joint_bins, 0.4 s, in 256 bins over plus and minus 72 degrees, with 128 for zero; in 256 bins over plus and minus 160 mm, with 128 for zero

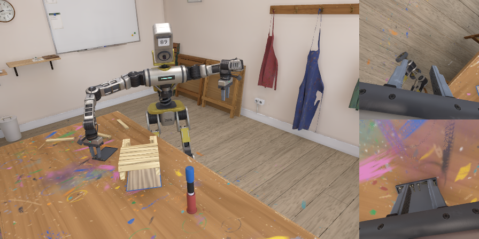R joints 73 70 -91 71 -90 71 -148, 439 -508 37, 0 0 -100, -50 -86 0, 35. L joints 115 71 -97 111 -76 103 -96, 380 332 283, 0 0 -100, 69 -72 0, 46. Torso joints 381. Base. Camera 1863 -213 868, -90 15 -42, 19 98 -6

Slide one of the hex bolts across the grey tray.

128 128 128 128 128 128 128 0 128 128 128 128 128 128 128 106 128 128 128 128
